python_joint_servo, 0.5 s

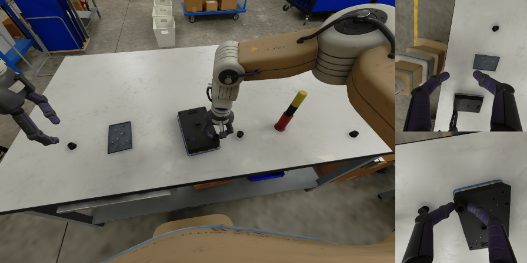R joints 97 8 -114 81 -68 7 83, 427 -131 74, 3 0 -100, 15 99 0, 20, tips 0 -19 146, 0 18 146. L joints 139 36 -125 111 -73 33 -5, 369 291 279, 0 0 -100, 96 29 0, 46, tips 0 32 146, 0 -31 146. Torso joints 481. Base. Head -8 54. Camera 96 -10 580, 58 -9 -81, -15 -99 0
right.servo_j([1.690, 0.135, -1.984, 1.414, -1.183, 0.123, 1.447])
right.gripper.move(0.020)
right.move_thumb(0.000, -0.019, 0.146)
right.move_index(0.000, 0.018, 0.146)
left.servo_j([2.427, 0.621, -2.182, 1.930, -1.274, 0.581, -0.095])
left.gripper.move(0.046)
left.move_thumb(0.000, 0.032, 0.146)
left.move_index(0.000, -0.031, 0.146)
torso.move(0.481)
base.move(0.000, 0.000, 0.000)
head.move(-0.147, 0.940)

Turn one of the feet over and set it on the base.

right.servo_j([1.678, 0.134, -1.989, 1.407, -1.174, 0.113, 1.441])
right.gripper.move(0.005)
right.move_thumb(0.000, -0.011, 0.144)
right.move_index(0.000, 0.007, 0.142)
